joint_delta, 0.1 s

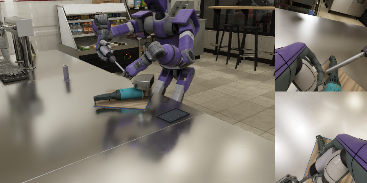R joints 108 19 -55 76 71 -90 127, 630 18 274, 6 83 -55, 36 -53 -77, 29, tips 15 22 125, 24 66 125, 7 67 126, -10 43 56. L joints 82 26 -18 67 71 -85 22, 632 155 179, -29 -67 -68, -96 18 23, 0, tips 18 -40 106, 20 -52 108, 6 -45 63, -10 -43 56. Torso joints 385. Base. Camera 1616 1043 572, -72 -60 -34, -63 77 -2

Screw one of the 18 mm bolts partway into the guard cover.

R502499501500500498502485t503530491i497484495m499483492r500500500 L500500500501500500500500t502487491i502510493m500500500r500501500 B500500500
